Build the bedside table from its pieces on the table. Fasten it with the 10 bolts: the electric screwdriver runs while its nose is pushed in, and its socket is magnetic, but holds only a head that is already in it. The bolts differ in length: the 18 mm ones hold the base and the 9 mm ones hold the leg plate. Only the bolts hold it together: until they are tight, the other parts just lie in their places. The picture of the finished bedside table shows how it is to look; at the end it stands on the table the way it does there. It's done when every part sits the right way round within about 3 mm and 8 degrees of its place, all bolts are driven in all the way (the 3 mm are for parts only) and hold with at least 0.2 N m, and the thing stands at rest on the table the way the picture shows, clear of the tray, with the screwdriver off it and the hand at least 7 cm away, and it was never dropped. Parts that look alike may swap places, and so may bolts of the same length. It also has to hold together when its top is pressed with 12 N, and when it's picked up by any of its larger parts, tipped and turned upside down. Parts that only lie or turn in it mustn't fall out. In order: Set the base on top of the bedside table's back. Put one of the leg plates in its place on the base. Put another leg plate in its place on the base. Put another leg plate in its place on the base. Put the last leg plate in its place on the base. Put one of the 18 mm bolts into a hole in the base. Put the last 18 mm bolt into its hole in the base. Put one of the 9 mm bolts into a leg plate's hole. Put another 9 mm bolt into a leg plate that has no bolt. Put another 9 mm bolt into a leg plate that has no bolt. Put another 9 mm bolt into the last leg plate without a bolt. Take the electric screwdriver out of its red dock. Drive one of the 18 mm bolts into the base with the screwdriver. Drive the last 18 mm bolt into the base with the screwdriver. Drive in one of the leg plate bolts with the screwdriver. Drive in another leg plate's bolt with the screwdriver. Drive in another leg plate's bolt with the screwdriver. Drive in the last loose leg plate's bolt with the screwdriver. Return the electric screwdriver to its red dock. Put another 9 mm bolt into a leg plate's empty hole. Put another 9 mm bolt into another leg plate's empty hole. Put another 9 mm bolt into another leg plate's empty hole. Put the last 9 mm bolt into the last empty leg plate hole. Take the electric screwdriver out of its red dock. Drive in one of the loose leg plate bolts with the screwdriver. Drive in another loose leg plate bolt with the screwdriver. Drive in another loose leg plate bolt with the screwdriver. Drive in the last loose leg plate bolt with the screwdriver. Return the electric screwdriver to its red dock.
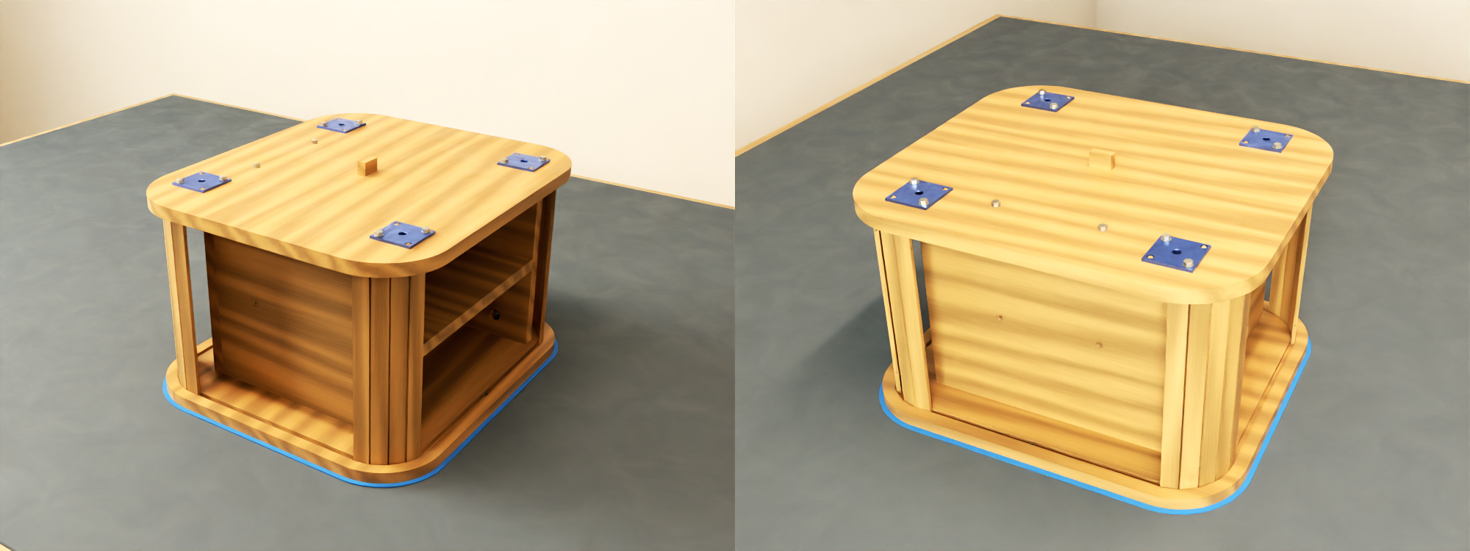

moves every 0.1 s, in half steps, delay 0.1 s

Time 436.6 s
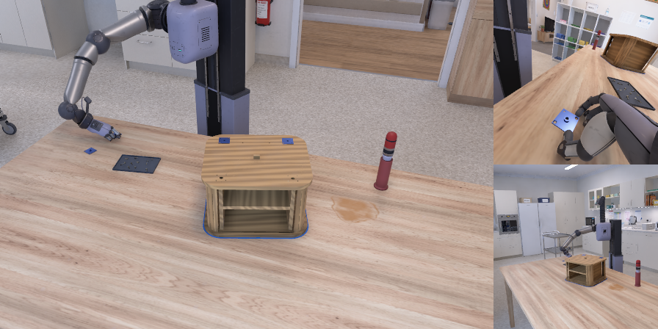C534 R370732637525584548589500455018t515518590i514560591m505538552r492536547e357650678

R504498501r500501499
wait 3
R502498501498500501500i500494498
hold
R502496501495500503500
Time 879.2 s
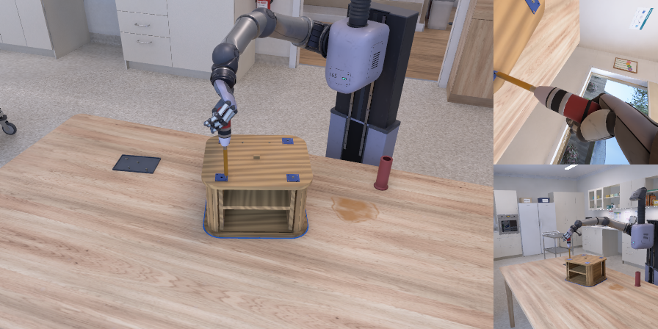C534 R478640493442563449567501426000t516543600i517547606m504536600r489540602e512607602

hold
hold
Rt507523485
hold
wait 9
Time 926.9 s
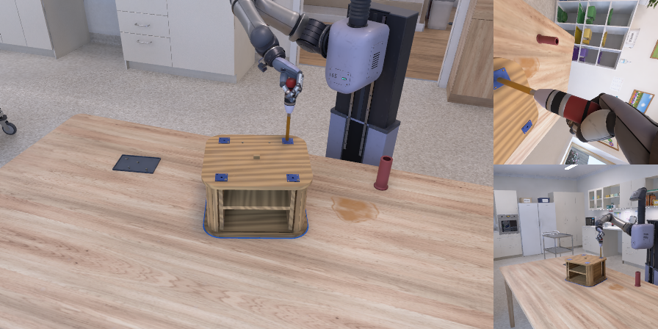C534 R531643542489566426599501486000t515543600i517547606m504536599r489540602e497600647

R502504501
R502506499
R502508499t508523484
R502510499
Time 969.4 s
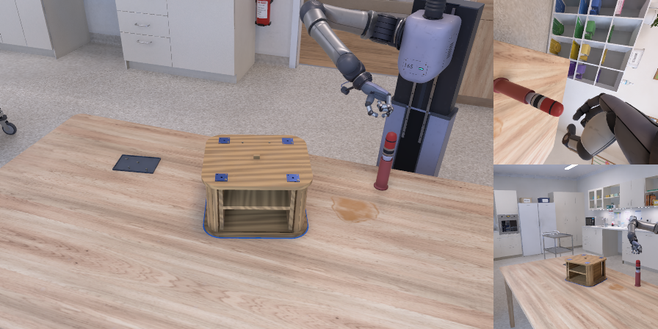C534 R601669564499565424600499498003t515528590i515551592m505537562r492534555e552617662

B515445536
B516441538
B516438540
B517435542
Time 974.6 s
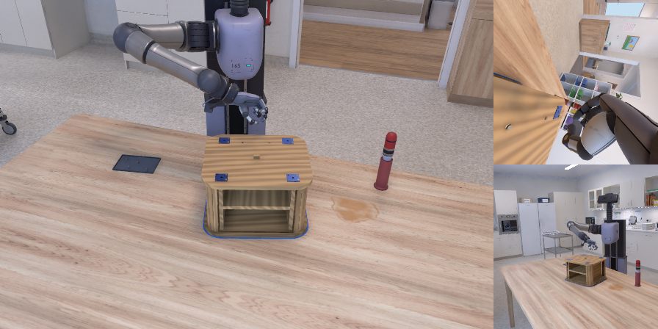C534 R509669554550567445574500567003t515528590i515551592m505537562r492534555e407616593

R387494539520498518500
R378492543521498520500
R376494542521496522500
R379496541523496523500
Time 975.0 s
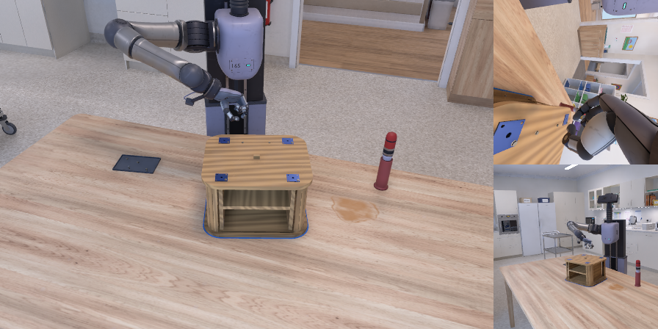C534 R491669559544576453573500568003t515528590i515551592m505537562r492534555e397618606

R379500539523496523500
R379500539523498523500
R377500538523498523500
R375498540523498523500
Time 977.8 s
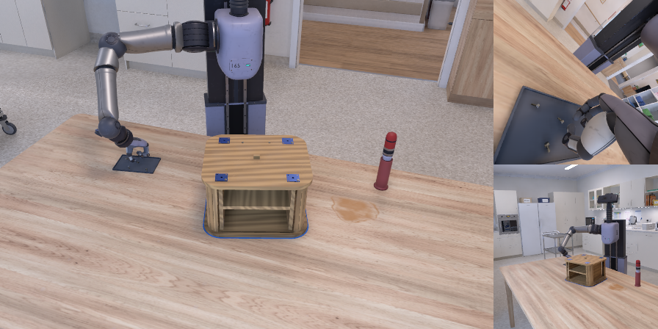C534 R405726586500600499569501573003t515528590i515551592m505537562r492534555e388634623

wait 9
R499504504
R495512509500498500500
R493518510500496500500
R491520510
R493518509
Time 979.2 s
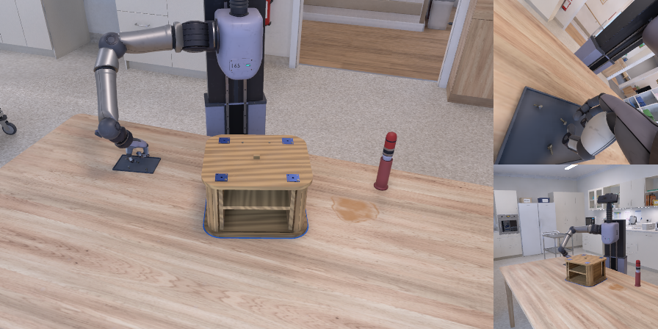C534 R404728587500600499568501573003t515528590i515551592m505537562r492534555e388634621

R496516507
R499514504
R499512502
R501508502
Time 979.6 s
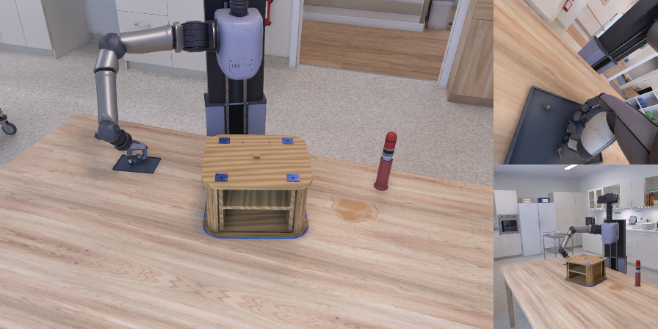C534 R403731588500600499567501574003t515528590i515551592m505537562r492534555e389633619

hold
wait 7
R500500500t500502500i500499501
Rt500503499i500499500
Rt500505498i500496499m500500498r500500498
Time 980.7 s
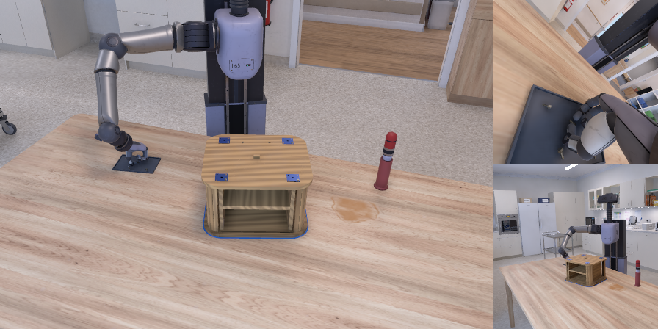C534 R404731588500600499568500574002t515529590i515550591m505537562r492534555e389633619

Rt501505498i501496498m500500497
Rt500504499r500500497
Rm500500497
Rt500502500i500499500m500500497r500500498
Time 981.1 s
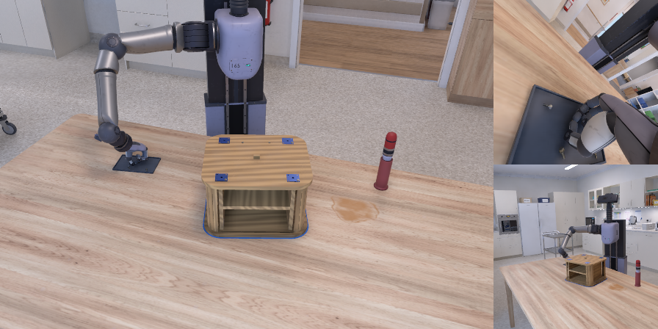C534 R403731588500600499568501574000t515534589i516547589m505537559r492534553e389633619

Rr500500498
Rt500502499i500498500m500500497r500500498
Rr500500498
Rt500502499i500497499m500500498r500500498
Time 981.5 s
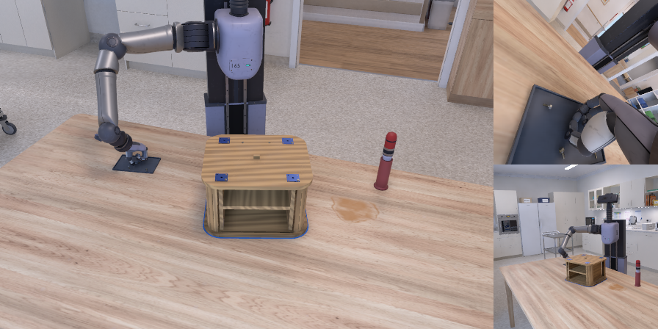C534 R403731588500600499568501574000t515535589i516546590m506537556r492534550e389633619

Rm500500498r500500498
Rt500503499
Rm500501498r499501498
hold
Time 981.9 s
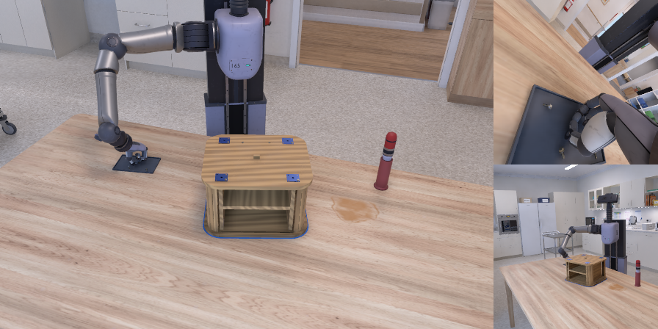C534 R403731588500600499568501574000t515535589i516546590m506537554r492534548e389633619

hold
Rr500501499
R502498501
Rr500501500
R504496501
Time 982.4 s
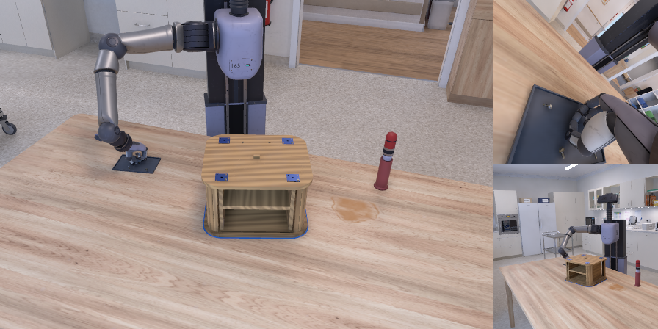C534 R403731588500600499568501574000t515535589i516546590m506538553r491536546e389633619

R502494501
R502492501
R502492501
R502492501
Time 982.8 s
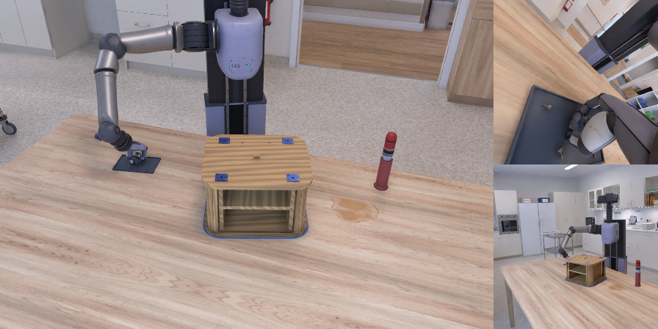C534 R403731588500600499567501574000t515535589i516546590m506538553r491536547e389634620

hold
hold
hold
hold
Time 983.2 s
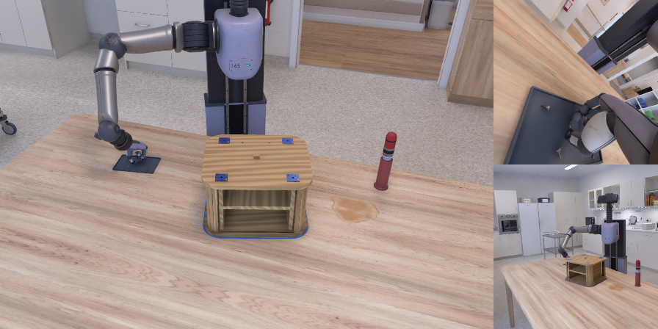C534 R404730588500600499568501574000t515535589i516546590m506538553r491536547e388634620

Ri501496498
hold
Ri500497499
R500496500t500501500i500498499
R500490500m500500501r500499501
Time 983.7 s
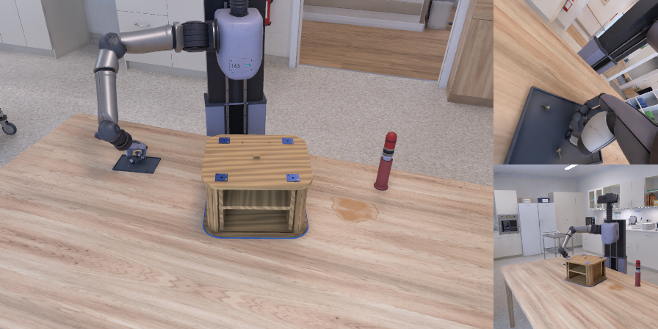C534 R403730588500600499568501574000t515534590i516546591m506538553r491536547e388634621

R500480500i500499499m500500502r500499502
R501472502m500499503r500499503
R501470502m500499503
R502474501t500500501r500499502
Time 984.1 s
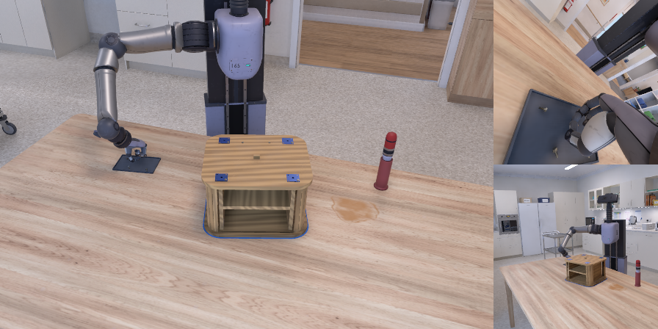C534 R403726588500600499567501574000t515535590i516546591m506537555r491535550e387635625

R502482499i500499500m500500502
Rm500500502r500500502
Rt500501499
hold
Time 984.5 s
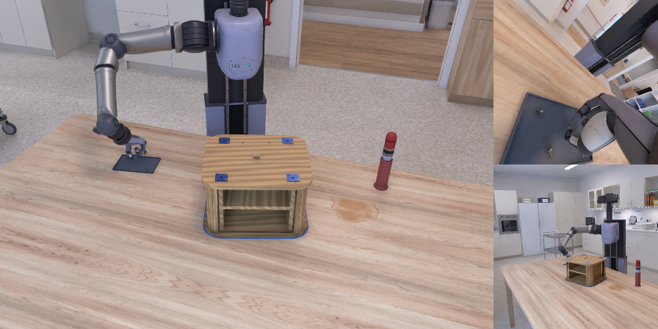C534 R403724588500600499568501574000t515534590i516546591m506536558r491535552e387636627

Rm500500501
hold
hold
hold
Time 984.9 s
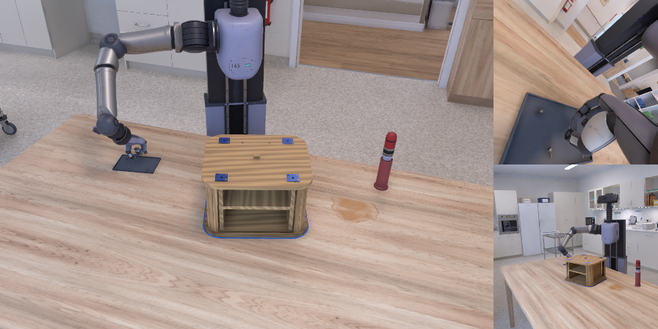C534 R403724588500600499568501574000t515534590i516546591m506536558r491535552e387636627

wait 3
Rr500499501
hold
hold
R502498501
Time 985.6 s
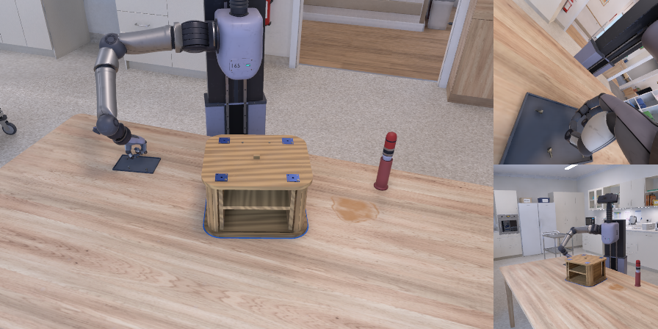C534 R403724588500600499568501574000t515534590i516546591m506536558r491534553e387636627

R509490498
R516478494
R531454486
R546432478
R562412470500502500500
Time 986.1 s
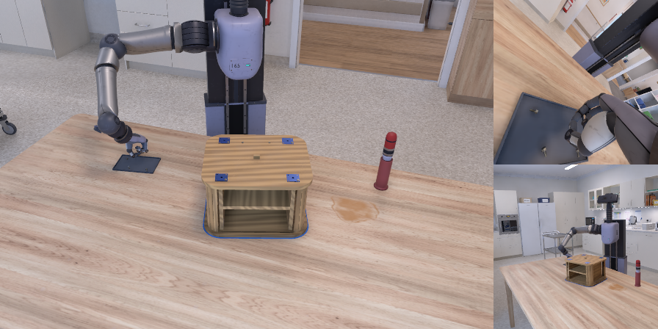C534 R407719586500600499568501574000t515534590i516546591m506536558r491534553e386638630

R574398467
R579390464500504500500
R579386462
R577386461t500500501
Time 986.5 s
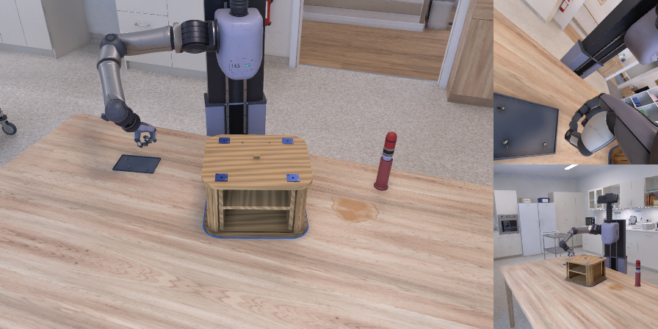C534 R417705581500600499569501573000t515534590i516546591m506536558r491534553e386636629

R579390462501502498500
R584400459502504499500
R594412454t500501499
R606438447500504500500
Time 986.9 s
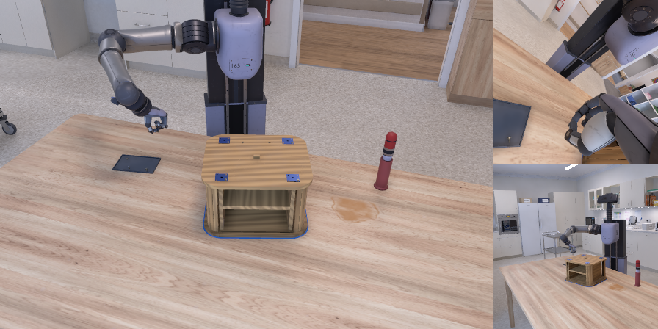C534 R430688575500600499570501572000t515534591i516546591m506536558r491534553e388628621

R618464442500504500500
R625484439500506500500e562438399
R627494438
R630496437499506498500
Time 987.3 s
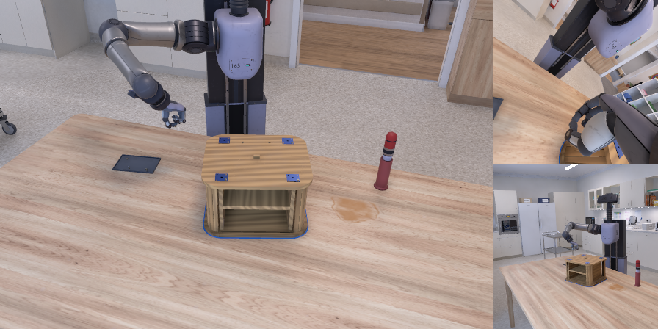C534 R447682566499600500571501570000t515535590i516546591m506536558r491534553e397617605

R630498435
R632498435499504498500
R630500437499504498500
R623502439499506498500
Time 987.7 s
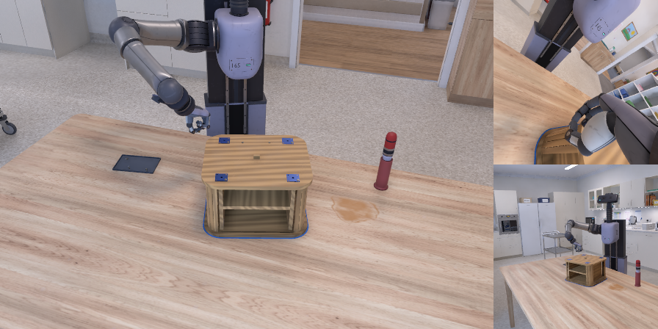C534 R467681556499600500573500569000t515535590i516546591m506536558r491534553e412612590

R614502443
R592502455498504499500
R567500467i500499500
R540500482498502499500
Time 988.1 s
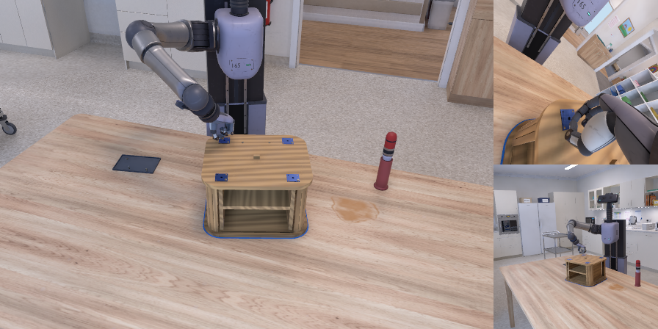C534 R484682547500600500574500567000t515535590i516546591m506536558r491534553e425613582

hold
hold
hold
hold
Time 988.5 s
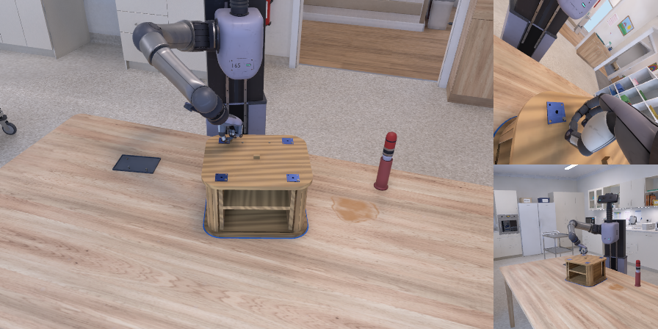C534 R488682546500600500575500566000t515535590i516546591m506536558r491534553e427613581

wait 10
R501500504
R497502510
R490502520
R484504527
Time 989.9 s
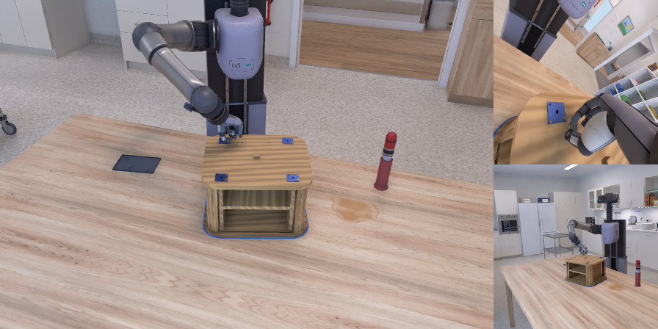C534 R487682546500600499575500566000t515535590i516546591m506536558r491534553e426613581

R481506530
R484508527
R490510520
R495510511
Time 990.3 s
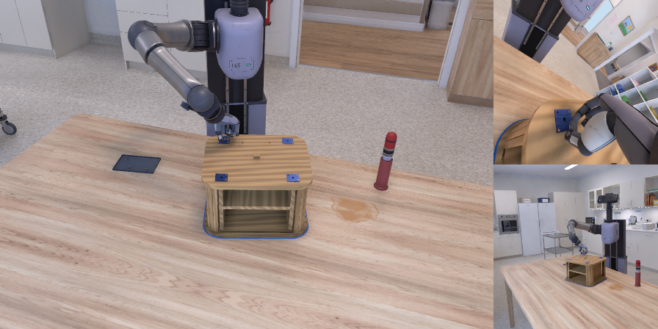C534 R485683550500600499575500566000t515535590i516546591m506536558r491534553e422612583

hold
R501504502
hold
hold
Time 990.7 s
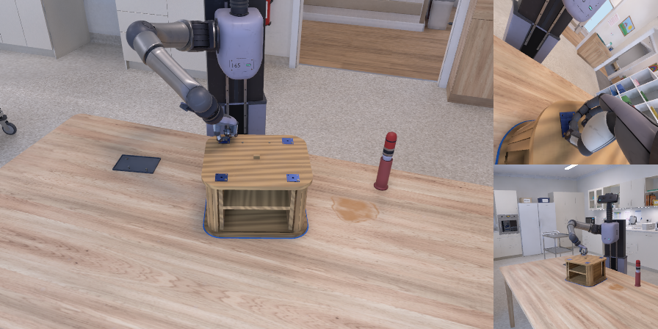C534 R484685551500600499575500566000t515535590i516546591m506536558r491534553e422613583

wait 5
Rt500499500i500501500
Rt500498500i500502500
Rt500497500i500503500
Rt500493500i499506500m500500502r500500501
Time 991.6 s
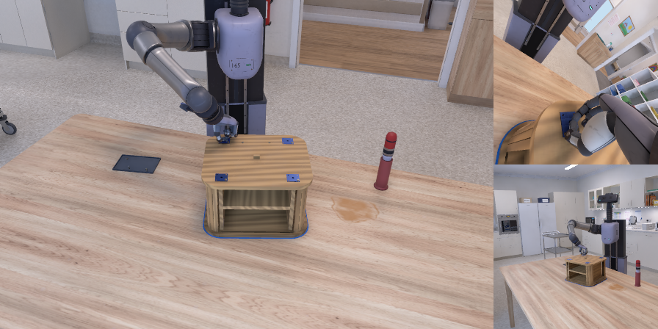C534 R484685551500600499575500566000t515533590i516547591m506536558r491534553e422613583

Rm500500503r500500502
hold
hold
Rm500500501r500500501
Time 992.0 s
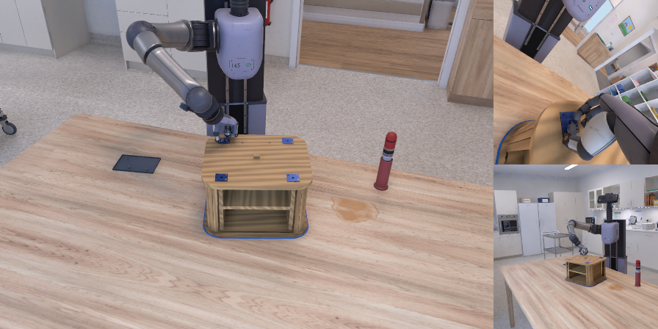C534 R484685551500600499575500566005t514527590i515552591m506536562r491534555e422613583

Rt500499500
R502496501i500501500
R501492502t500499500
R501486496496500499500t500498500i500502500
R501482490490500497500i500501500
R502482480481500495500t500497500i500502500
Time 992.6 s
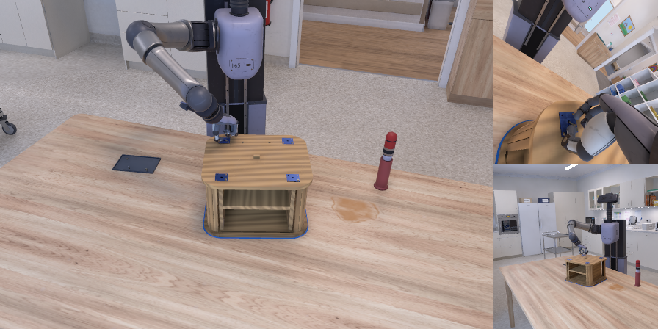C534 R484683550501600498575501566007t514525590i515554591m506536562r491534555e422612584

R501484473475500493500
R501490473476500491500
R502494478479498492500
R502496486485498496500
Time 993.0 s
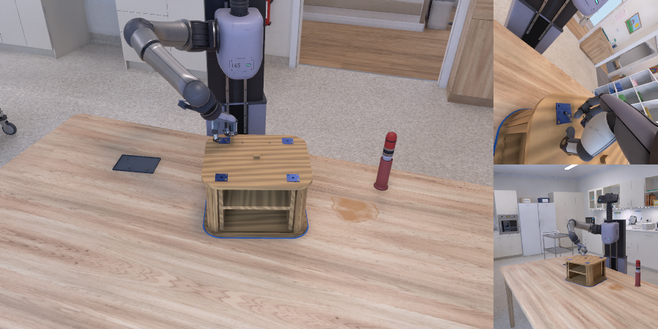C534 R484681546505599486575506566010t514523590i515555591m506536562r491534555e419611585

hold
R502498499496500499500
hold
hold
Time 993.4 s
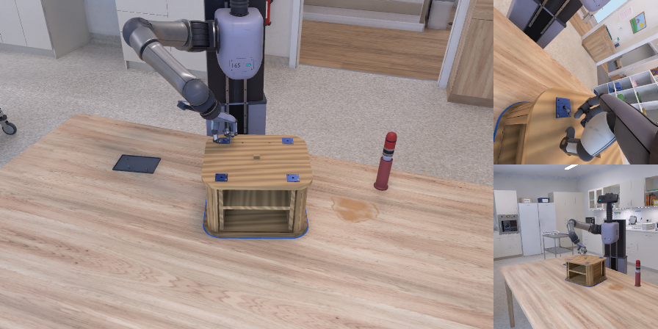C534 R484681545506598482575507566010t514523590i515555591m506536562r491534555e419611586

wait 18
R501500502
R501504502500496500500
R503508505500494500500
R503510505500492500500
R503508505499492502500
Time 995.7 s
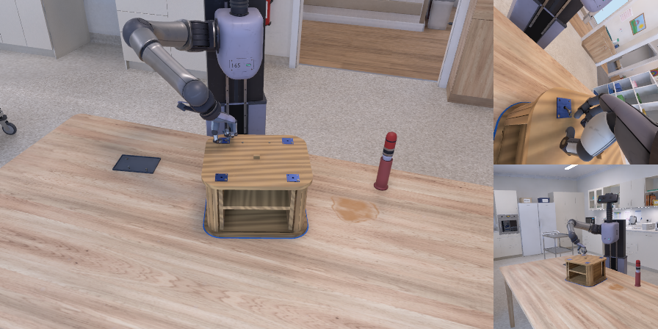C534 R484682545507598482573507568010t514523590i515555591m506536562r491534555e419612585

R501506504
R501504504500496500500
R499502504
R496502505
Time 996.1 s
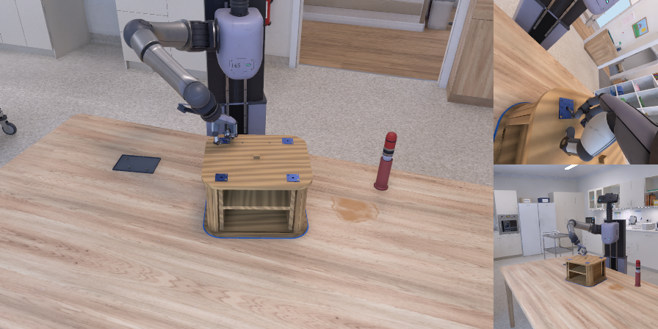C534 R484683545507598483571507570010t514523590i515555591m506536562r491534555e419612585

R496500507
R496500507
R498498508
R496498507
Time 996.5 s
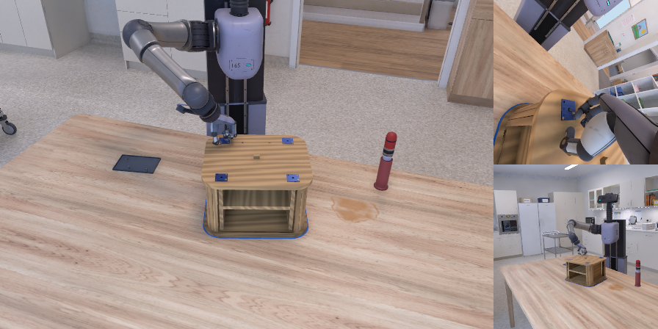C534 R483684546507598483571507570010t514523590i515555591m506536562r491534555e419612586

R496498507
R496498507
R496498507t500500501
R493498509
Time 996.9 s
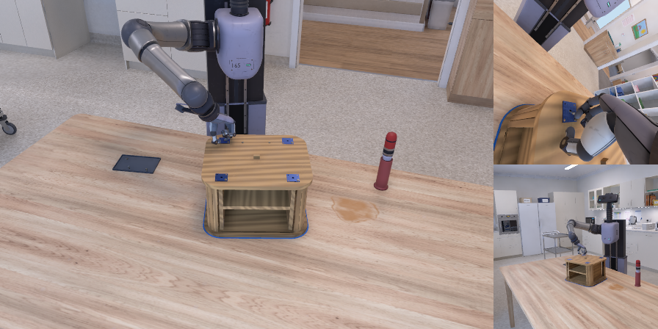C534 R483683547507598483571507570010t514523590i515555591m506536562r491534555e418612586

R493498509i500501501
R493500510
R493502510
Ri499502502e490506506
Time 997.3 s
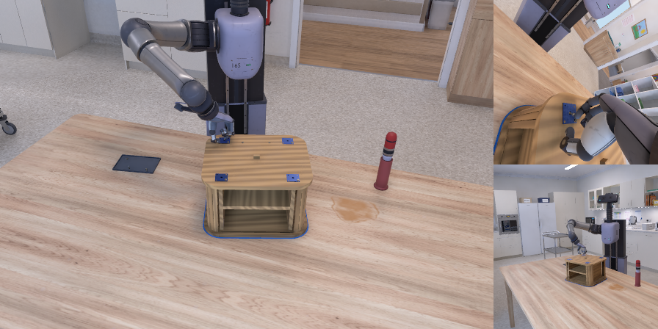C534 R482683548508598482571507570010t514523591i515555591m506536562r491534555e416612587

R495504509
R496504507
R495504505
R498498501
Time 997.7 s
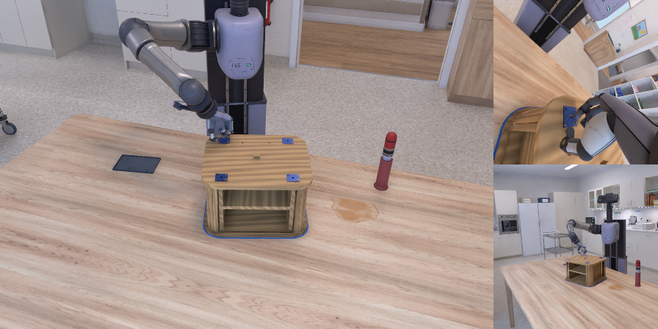C534 R481683549507598483571507570010t514523591i514556592m506536562r491534555e415612588

R502492499i500499499
R510488494
R516490488
R521492483
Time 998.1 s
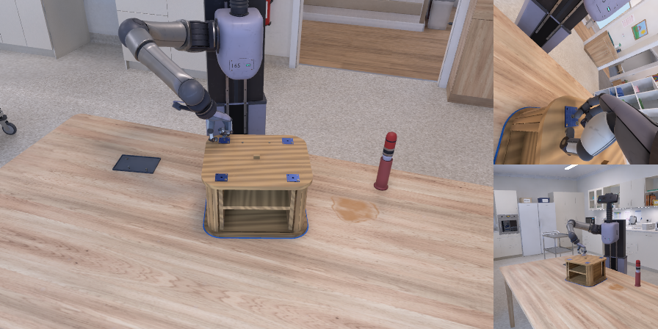C534 R481682548507598483571507570010t514523591i514556592m506536562r491534555e416612587

R522494481
R519496485
R513496489
hold
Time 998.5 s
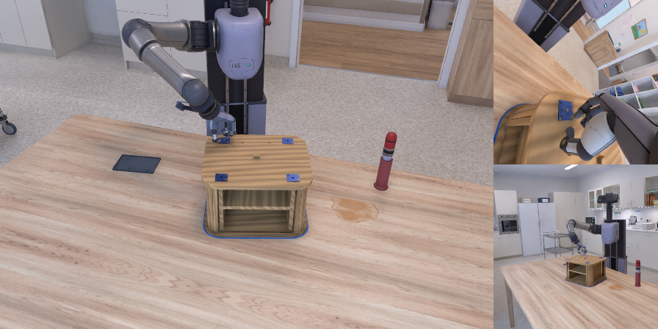C534 R484681545507598483571507570010t514523591i514556592m506536562r491534555e419612585

hold
hold
hold
hold
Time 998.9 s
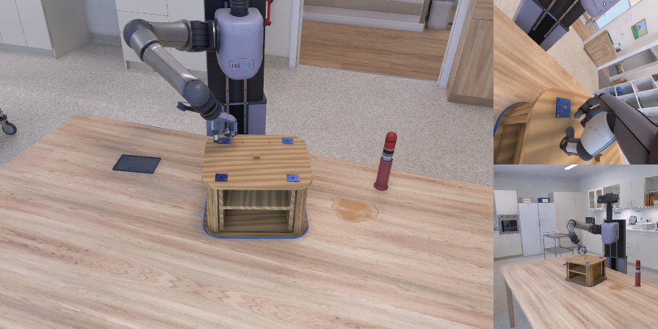C534 R484681545507598483571507570010t514523591i514556592m506536562r491534555e420612585

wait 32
R502496501i500499500
R502486501t500503499i500496499r500500499
R504472501t500508497i501492497m500500498r500500498
R503452503t502515493i503486493m500500497
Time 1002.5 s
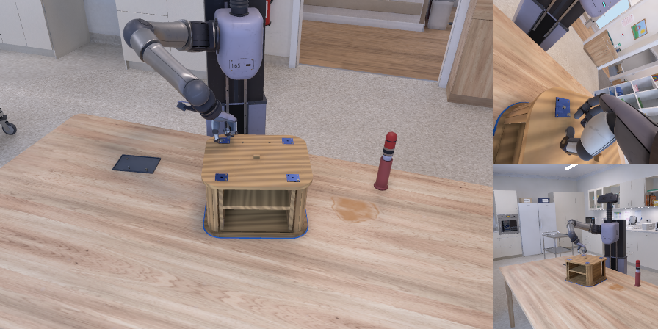C534 R485679545507598483571507570003t514528589i515551590m506536561r491534554e420611585

R501438502t502515493i503487493r500500498
R501440502t503516491i503486492m500500497r500500498
R501452502t502511495i501491496m500500497r500500498
R502470501t499493503i497507505m500500504r500500503
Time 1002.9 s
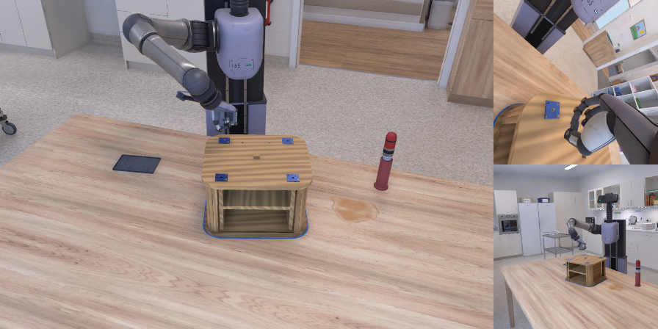C534 R485671545507598482571507570000t515536587i517544588m506536558r491534552e419608587

Rt499492503
hold
hold
Rt500499501
